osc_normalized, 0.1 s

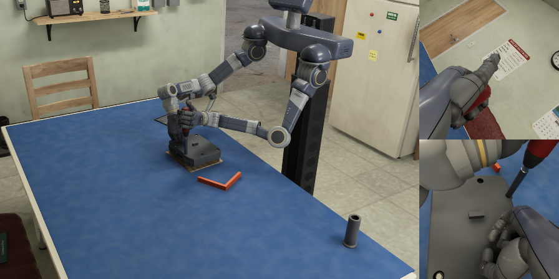R 537 -62 820, -37 -2 -93, 44 88 -20, 4, tips 17 33 106, 18 61 108, 6 43 74, -10 40 66, -21 39 60. L 638 17 1017, 90 -35 27, -30 -93 -21, 0, tips 69 -93 79, 21 -46 90, 5 -35 79, -11 -29 65, -27 -39 72. Base. Camera 1361 1496 1728, -46 -76 -45, -86 51 2

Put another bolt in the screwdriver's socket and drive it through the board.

[0.002, 0.000, -0.008, 0.000, 0.000, 0.000, 0.93, 0.000, 0.000, 0.000, 0.000, 0.000, 0.000, 0.000, 0.000, 0.000, 0.000, 0.000, 0.000, 0.000, 0.000, 0.000, 0.000, 0.001, 0.016, 0.000, 0.000, 0.000, 1.00, 0.000, 0.000, 0.000, 0.000, 0.000, 0.000, 0.000, 0.000, 0.000, 0.000, 0.000, 0.000, 0.000, 0.000, 0.000, 0.000, 0.000, 0.000]
